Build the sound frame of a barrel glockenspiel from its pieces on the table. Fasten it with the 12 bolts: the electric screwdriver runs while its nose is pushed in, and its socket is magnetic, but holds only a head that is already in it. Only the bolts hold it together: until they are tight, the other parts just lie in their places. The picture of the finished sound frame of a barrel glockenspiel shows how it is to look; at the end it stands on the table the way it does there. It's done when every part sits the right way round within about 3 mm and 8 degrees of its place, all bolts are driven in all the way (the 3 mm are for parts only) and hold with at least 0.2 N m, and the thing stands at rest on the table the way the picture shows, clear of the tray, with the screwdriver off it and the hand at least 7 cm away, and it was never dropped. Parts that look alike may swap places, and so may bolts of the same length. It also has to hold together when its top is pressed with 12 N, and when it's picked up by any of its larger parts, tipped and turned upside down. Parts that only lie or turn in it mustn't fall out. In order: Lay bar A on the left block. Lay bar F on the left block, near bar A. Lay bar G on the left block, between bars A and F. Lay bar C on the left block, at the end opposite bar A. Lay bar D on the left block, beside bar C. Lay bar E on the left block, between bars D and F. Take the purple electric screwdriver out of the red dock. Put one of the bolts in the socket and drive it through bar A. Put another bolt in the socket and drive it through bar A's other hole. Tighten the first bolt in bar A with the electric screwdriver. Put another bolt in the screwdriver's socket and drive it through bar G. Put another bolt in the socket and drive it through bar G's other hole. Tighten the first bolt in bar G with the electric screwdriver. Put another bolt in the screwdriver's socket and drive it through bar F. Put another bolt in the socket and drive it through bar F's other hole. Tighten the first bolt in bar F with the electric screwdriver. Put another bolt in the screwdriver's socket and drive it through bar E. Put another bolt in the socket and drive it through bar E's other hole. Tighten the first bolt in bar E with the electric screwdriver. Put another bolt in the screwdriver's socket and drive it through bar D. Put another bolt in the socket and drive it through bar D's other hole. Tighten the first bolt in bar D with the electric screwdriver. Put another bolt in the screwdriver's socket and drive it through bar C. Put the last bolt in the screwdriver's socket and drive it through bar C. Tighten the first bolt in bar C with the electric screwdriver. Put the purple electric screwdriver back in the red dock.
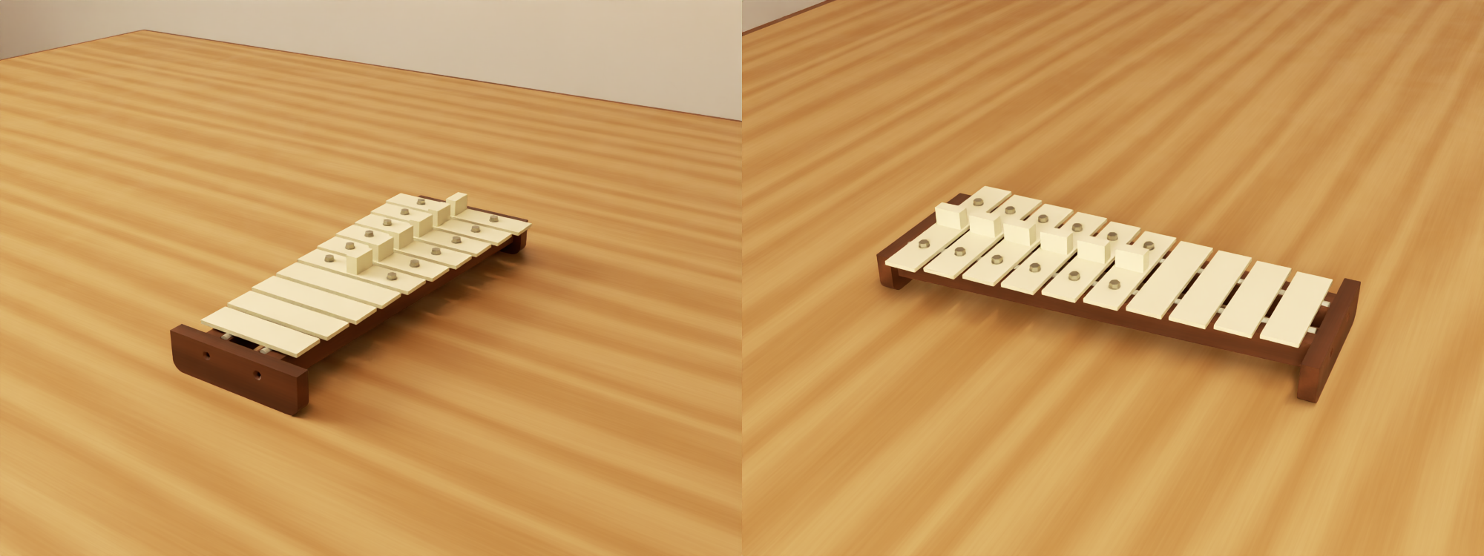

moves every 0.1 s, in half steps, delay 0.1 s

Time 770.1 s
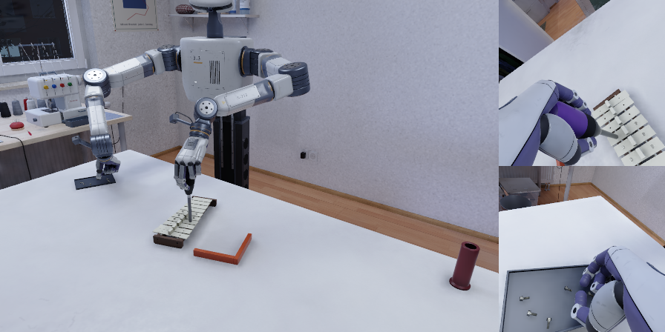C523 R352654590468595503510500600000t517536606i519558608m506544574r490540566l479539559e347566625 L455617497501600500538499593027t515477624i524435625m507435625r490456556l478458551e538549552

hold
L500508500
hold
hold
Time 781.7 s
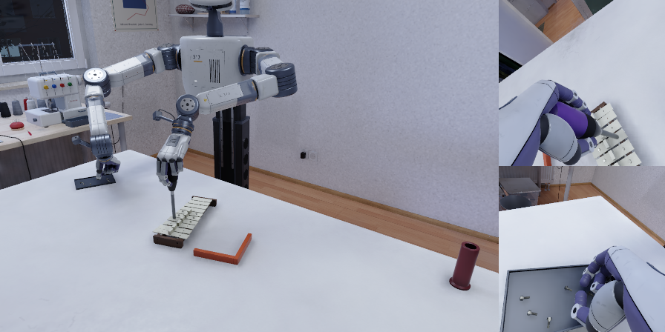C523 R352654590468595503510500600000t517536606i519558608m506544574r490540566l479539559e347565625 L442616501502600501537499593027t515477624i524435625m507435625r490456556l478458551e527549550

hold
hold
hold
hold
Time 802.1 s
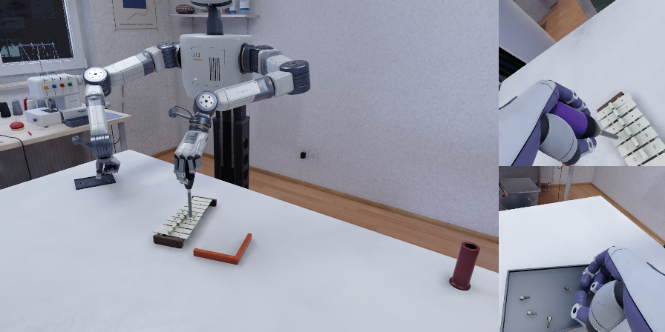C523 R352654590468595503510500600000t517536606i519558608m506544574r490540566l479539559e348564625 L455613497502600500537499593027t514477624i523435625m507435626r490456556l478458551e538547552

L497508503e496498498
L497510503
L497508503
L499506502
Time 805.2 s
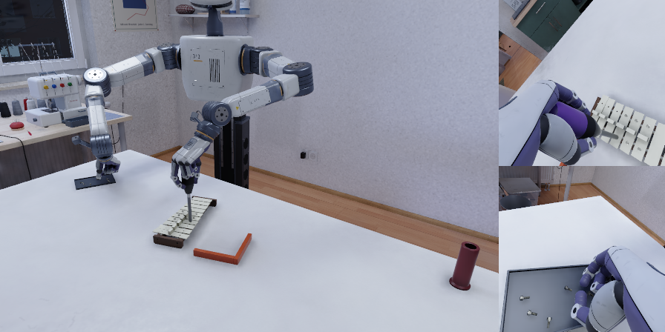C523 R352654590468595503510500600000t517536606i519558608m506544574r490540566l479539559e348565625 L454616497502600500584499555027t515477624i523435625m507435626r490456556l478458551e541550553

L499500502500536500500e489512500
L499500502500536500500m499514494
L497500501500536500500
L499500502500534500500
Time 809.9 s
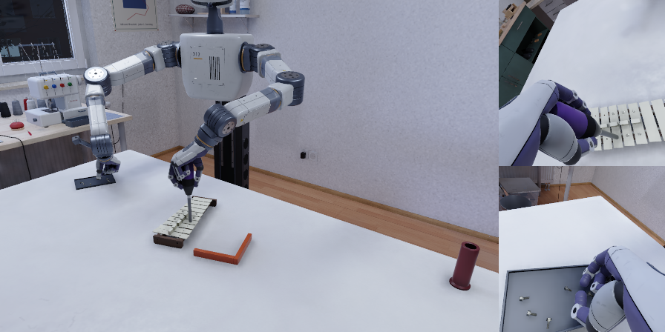C523 R352654590468595503510500600000t517536606i519558608m506544574r490540566l479539559e348564625 L454617497501600499600499506027t516477624i524435625m506436625r490456556l478458551e534556553

Lt500465487
hold
hold
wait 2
L502506501500496500500
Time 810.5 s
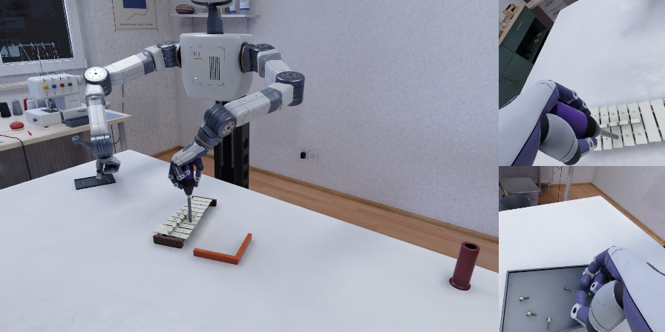C523 R352654590468595503510500600000t517536606i519558608m506544574r490540566l479539559e348564625 L454617497501600499600499506027t516477624i524435625m506436625r490456556l478458551e534556553

L502502501500492500500t500465487
L502500501501490498500
L502502501501496498500
L500502500500510500500
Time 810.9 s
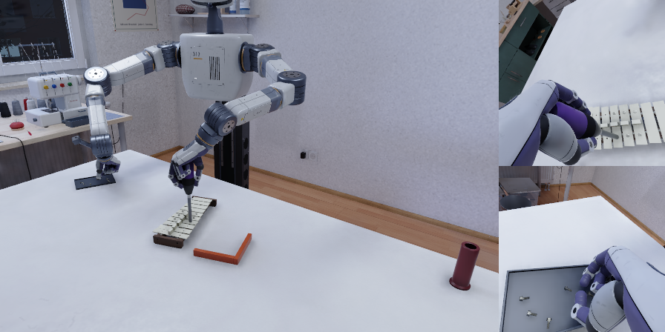C523 R352654590468595503510500600000t517536606i519558608m506544574r490540566l479539559e348564625 L454617497502600499599499511027t515477624i524435625m506435625r490456556l478458551e536556553

L501500498t500465487
L500500500500496500500
L502498501
L502498501500508500500
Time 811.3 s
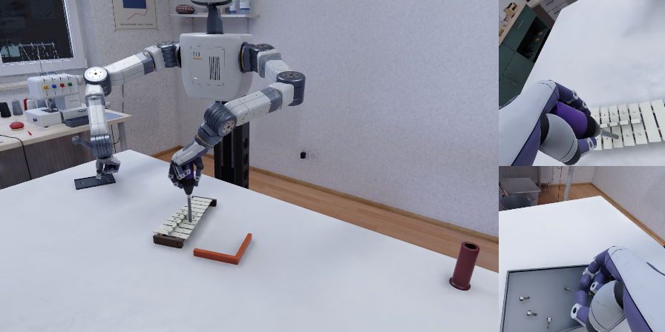C523 R352654590468595503510500600000t517536606i519558608m506544574r490540566l479539559e348564625 L455617497501600499600499509027t515477624i524435625m506435625r490456556l478458551e536556553

L500496500
L498496499500494500500
hold
L502494501500506500500
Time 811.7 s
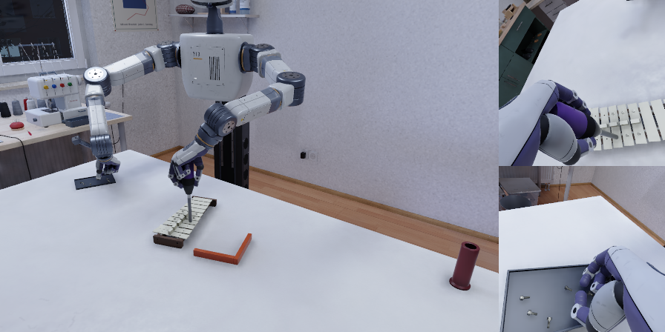C523 R352654590468595503510500600000t517536606i519558608m506544574r490540566l479539559e348564625 L455617497501600499600499509027t514477624i524435625m506435625r490456556l478458551e536556553

L500494500498512499500
L498494499498498499500
L500492500500490500500
L502490501500498500500
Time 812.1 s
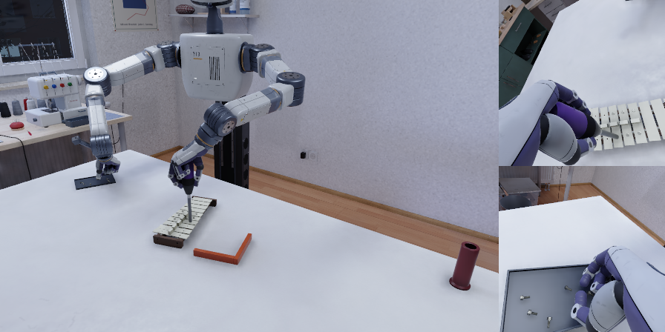C523 R352654590468595503510500600000t517536606i519558608m506544574r490540566l479539559e348564625 L455616497501600499600499508027t514477624i524435625m506435625r490456556l478458551e536556553

L501492503498506499500
hold
L497498501500502500500
hold
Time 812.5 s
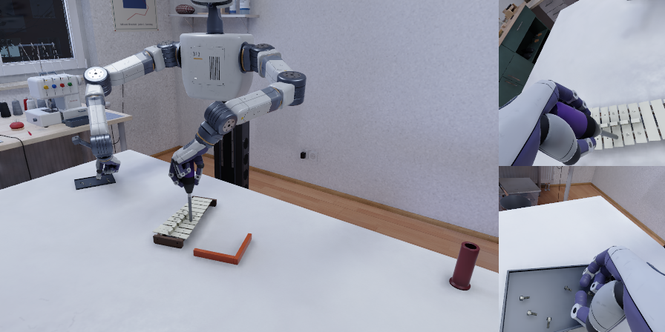C523 R352654590468595503510500600000t517536606i519558608m506544574r490540566l479539559e348564625 L455616497501600499600499506027t514477624i524435625m506435625r490456556l478458551e535556553

hold
L502498501
hold
hold
Lt502465487
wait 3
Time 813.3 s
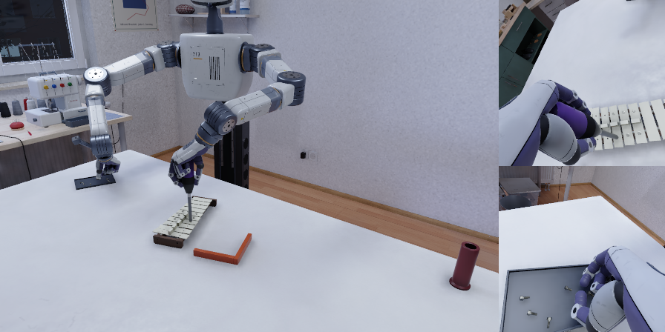C523 R352654590468595503510500600000t517536606i519558608m506544574r490540566l479539559e348564625 L455616497501600499600499505027t514477624i524435625m506435625r490456556l478458551e535556553

hold
hold
hold
hold
hold
hold
hold
hold
hold
hold
hold
hold
hold
hold
hold
hold
hold
hold
hold
hold
Lt503465487
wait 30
R497500501
R493502501498502499500i499501500
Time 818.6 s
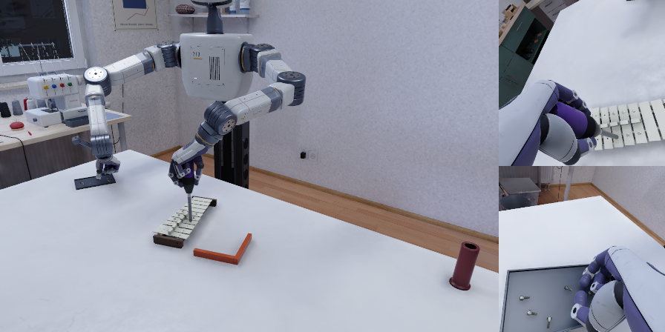C523 R352654590468595503510500600000t517536606i519558608m506544574r490540566l479539559e348564625 L455616497501600499600499505027t515477624i524435625m506435625r490456556l478458551e535556553

R490504502498504499500
R488506503500506500500t500499500
R486510503500506500500i500501500
R489512504500506500500 Lm499514494
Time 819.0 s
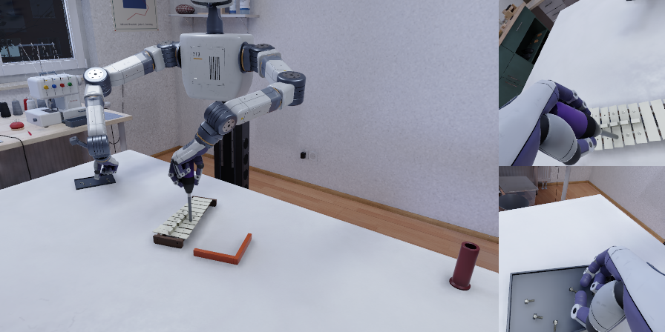C523 R349656590469595504513500599001t517535606i518559608m506544574r490540566l479539559e348565626 L455616497501600499600499505027t515477624i524435625m506435625r490456556l478458551e535556553

R495512502
R497510501
R500508500
R500506500
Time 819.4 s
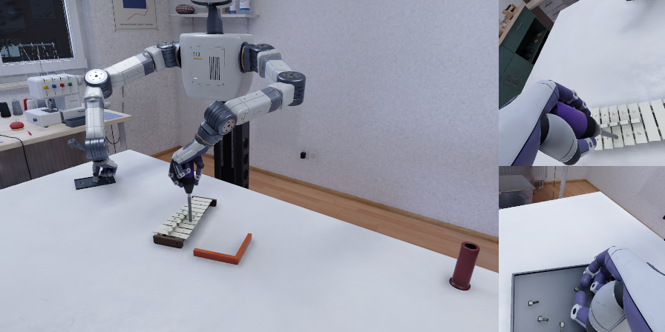C523 R348658590469595505515500599002t517535606i518559608m506544574r490540566l479539559e349566625 L455616497501600499600499505027t515477624i524435625m506435625r490456556l478458551e535556553

hold
hold
R500500500
hold
hold
hold
R499500502
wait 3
R500502500
hold
R502502501
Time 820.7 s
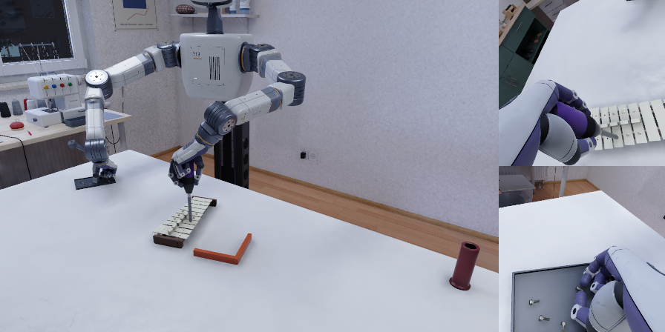C523 R348659590469595505515500599002t517535606i518559608m506544574r490540566l479539559e349567625 L455616497501600499600499505027t515477624i524435625m505435625r490456556l478458551e535556553

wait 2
R500504500t500505500i500495500 Lt502465487
R500502500
Rt500504501
Ri501496500
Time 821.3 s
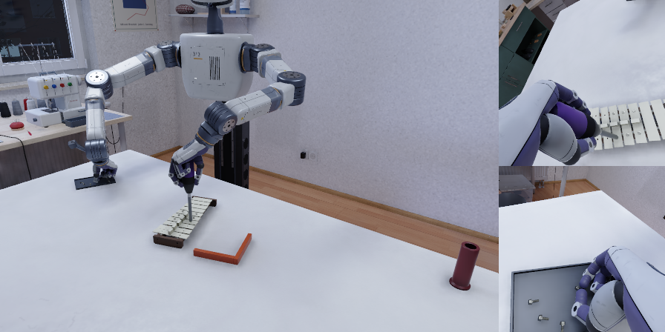C523 R348659590469595505515500599000t518539606i519555607m506544574r490540566l479539559e349567625 L455616497501600499600499505027t515477624i524435625m505435625r490456556l478458551e535556553

Ri501496500
Rt500502500
Rt500499500i499500500
Rt500501499i500499499m500500499r500500499l500500499e498536523
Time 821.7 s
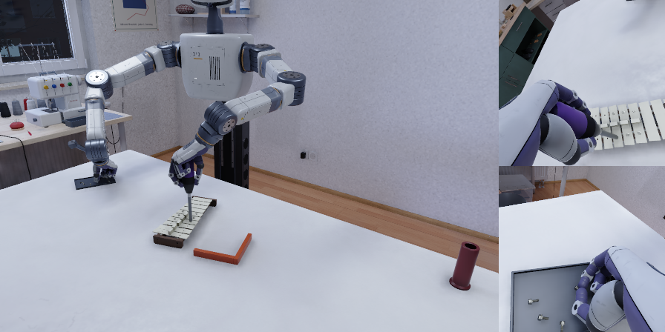C523 R348659590469595504515500599000t518540606i519553608m506544574r490540566l479539559e349567625 L455616497501600499600499505027t515477624i524435625m505435625r490456556l478458551e535556553

Rm500500497r500500497l500500498
Rt500502499i500498499l501500497
Rm500500497r500500497
R499500502m500500497r500501498l501501498
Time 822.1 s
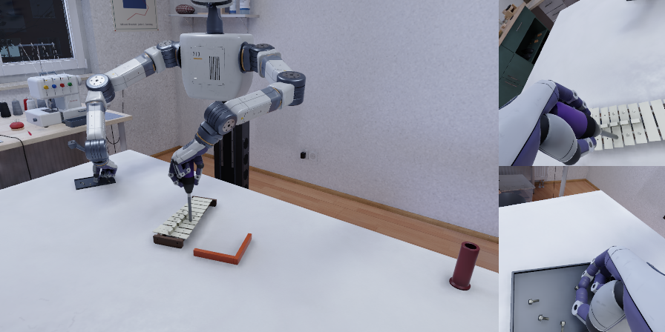C523 R348659590469595505515500599000t518539606i519553607m506544571r490540563l479539557e349571628 L455616497501600499600499505027t515477624i524435625m505435625r490456556l478458551e535556553

R500498500r500501498
R500494500l500501499
R500492500
R500494500
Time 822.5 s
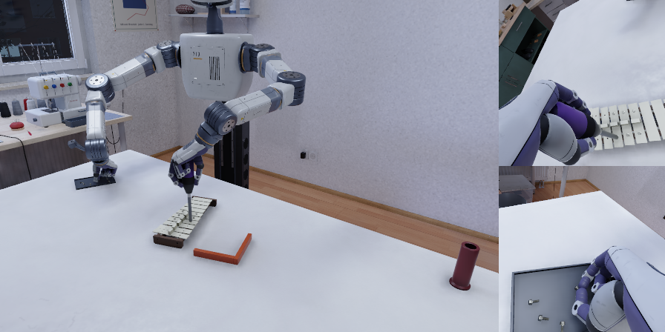C523 R348658590469595504515500599000t518539606i519553608m507544569r490541561l479540555e348571628 L455616497501600499600499505027t515477624i524435625m505435625r490456556l478458551e535556553

hold
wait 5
Rt501503498i501496498m500500499r500500499l500500499
Rt501505497i501495497m500500497r500501498l500501498
Rr500500497 Lt501465487
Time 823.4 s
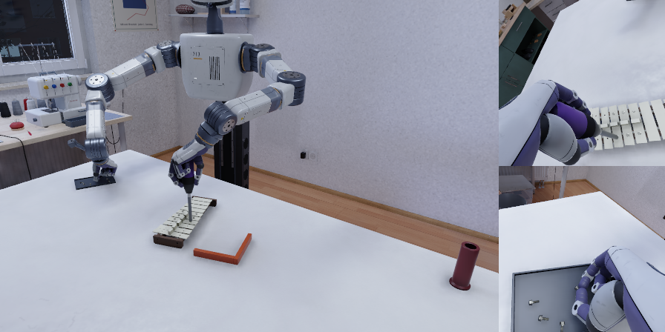C523 R348657590469595505515500599000t518539606i519552608m507544568r490541561l479540555e348571628 L455616497501600499600499505027t515477624i524435625m505435625r490456556l478458551e535556553

Rm500500497r500501497l500501498
Rm500500497l500501498
Rm500501498r500501498
Rm500501498l500500498
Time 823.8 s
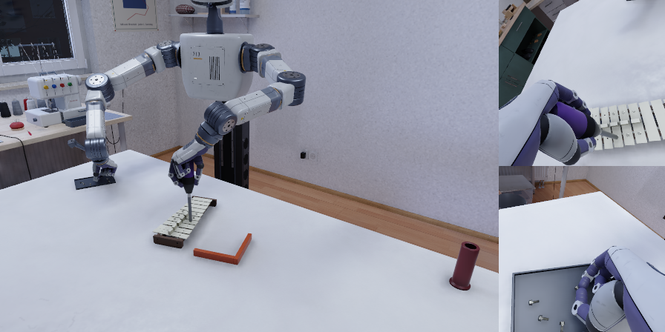C523 R348658590469595505515500599000t518539606i519552608m507544564r490542558l478542552e348571628 L455616497501600499600499505027t514477624i524435625m505435625r490456556l478458551e535556553

Rl500500499
Rr499501499
hold
hold
hold
hold
Ri501495497
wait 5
Li498516495
hold
hold
hold
hold
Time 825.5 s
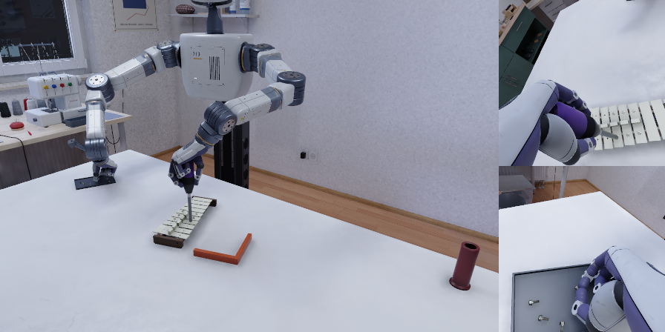C523 R348658590469595505515500599000t518539606i519552608m507545563r490543556l478542551e348571628 L455616497501600499600499505027t514477624i524435625m506435625r490456556l478458551e535556553

Lt502465487
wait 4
Lm500513495
hold
R502494501500504500500t501510494i502491494m500500501r500500501l501500501 L499494502
R502486501500506500500t502516490i503485490 L499490502
R501480498500512500500t502518488i504484488 L498486504
R503480497500522500500r500500499 L497482507e503484497
R504480495500530500500i504483487m500500499l500500499 L495480511
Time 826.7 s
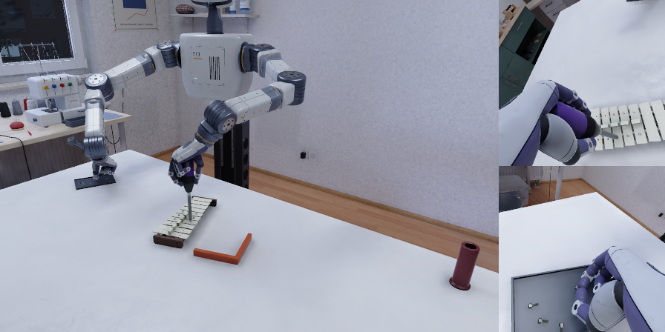C523 R349654590469595507522500598000t518540606i519552608m507545564r490543557l479542552e348570629 L454614497501600499600499505027t514477624i524435625m506435625r490456556l478458551e536554553

R506482496500534500500 L494478515
R507484494500536500500 L492480518
R508484492500538500500 L490478518500498500500
R510484491500538500500 L489480519
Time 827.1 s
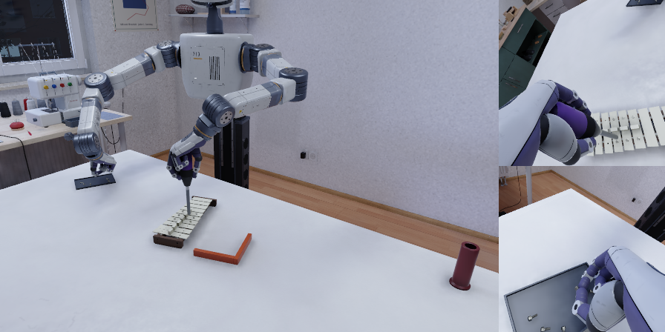C523 R350651589472595515546500589000t518540606i519552608m507545563r490543556l478542551e348570628 L453610501501600499600499506027t514477624i524435625m506435625r490456556l478458551e538552553

R510484493500536500500 L489482519
R510486493500536500500 L490482518
R510486491500538500500 L488482517t503465487
R512486492500536500500e494494504 L488482519
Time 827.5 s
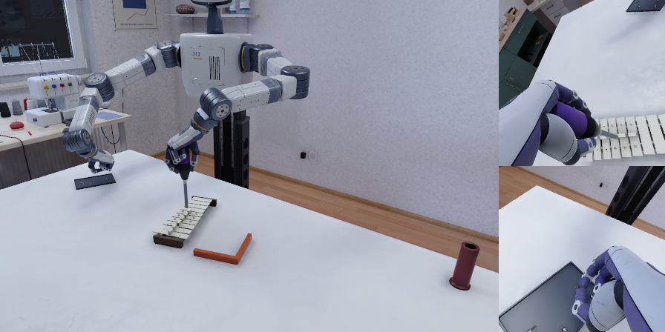C523 R353647587477595522569500573000t518540606i519552608m507545563r490543556l478542551e348570629 L450606504501600499600499506027t514477624i524435625m506435625r490456556l478458551e539550553

R512486492500536500500 L489484519
R513486490500536500500 L489484519502498501500i497516494
R514488493500538500500 L490484518
R514490493500538500500 L490484518
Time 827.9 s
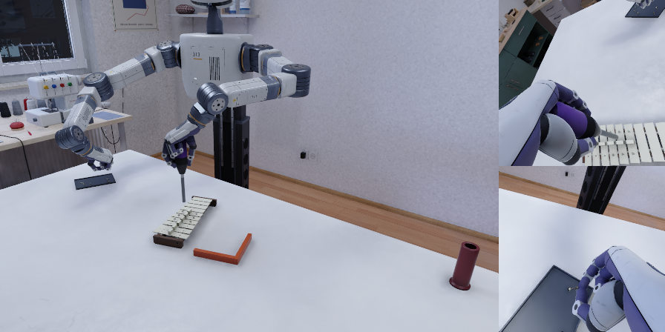C523 R356645586483595528586500551000t518540606i519552608m507545563r490543556l478542551e346570631 L448604508501600500600499507027t515477624i524435625m506435625r490456556l478458551e539549553

R515490491498536499500 L489484519
R515488491498536499500 L489484519
R515486491500536500500 L489484519e501484498
R515488491500536500500e487494520 L489484519
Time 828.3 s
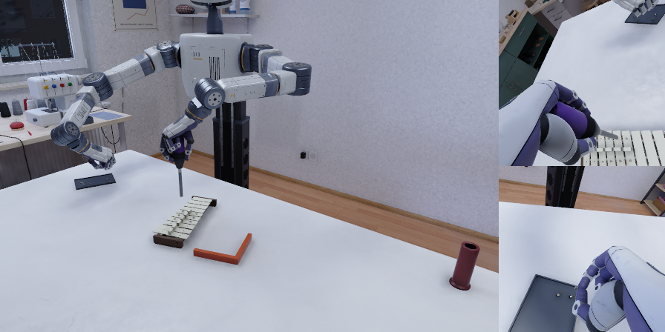C523 R359642584492595531597500526000t518540606i519552608m507545563r490543556l478542551e344570635 L446601512501600500600499507027t514477624i523435625m506435625r490456556l478458551e540547552

R515488491500538500500 L489482521500498500500
R513490490498538499500 L490482522
R515492491500536500500 L490486522
R516490489503536499500 L488484519
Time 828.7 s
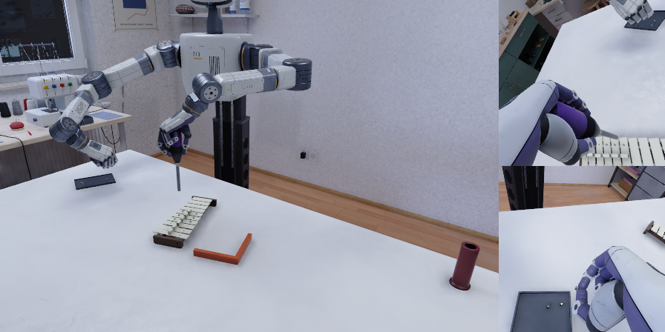C523 R363640582500595532600500498000t518540606i519552608m507545563r490543556l478542551e341569640 L443598517501600500600499508027t514477624i523435625m506435625r490456556l478458551e540544552

R516490489504536500500 L487486520
R517492490505536498500 L487486520
R517490490508536497500t503518488 L489484521
R517492490511536496500e493496512 L489484521
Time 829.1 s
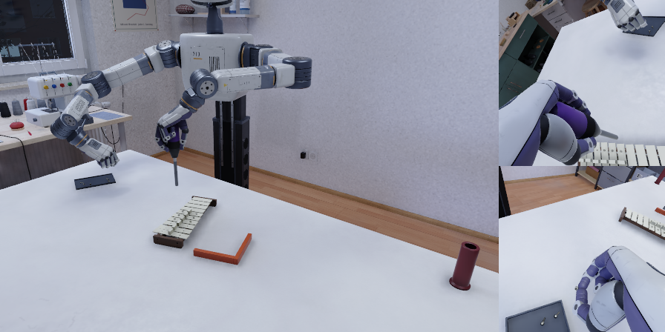C523 R367638580510593534596500471000t518540606i519552608m507545563r490543556l478542551e339570644 L441595521501600500600499508027t514477624i523435625m506435625r490456556l478458551e539543552

R517492490511534494500 L489486521500498500500
R516492489511534494500 L489488521
R518492488510534493500 L489486521
R520492489510534493500 L489486521
